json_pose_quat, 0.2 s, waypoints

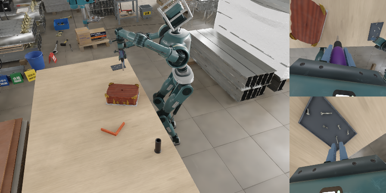R 495 -349 33, 0 0 -100, -27 -96 0, 12. L 479 -36 315, 0 0 -100, 0 -100 0, 35. Base. Camera 375 1562 1185, -4 -76 -65, -100 7 -2
{"right": {"position": [0.495, -0.349, 0.033], "rotation": [0.001, -0.991, 0.135, -0.002], "gripper": 0.012}, "left": {"position": [0.479, -0.036, 0.315], "rotation": [0.001, 1.000, 0.000, 0.001], "gripper": 0.035}, "base": [0.000, 0.000, 0.000]}

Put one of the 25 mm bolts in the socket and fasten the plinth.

{"right": {"position": [0.495, -0.349, 0.032], "rotation": [0.001, -0.990, 0.142, -0.003]}, "left": {"position": [0.479, -0.036, 0.316], "gripper": 0.000}}
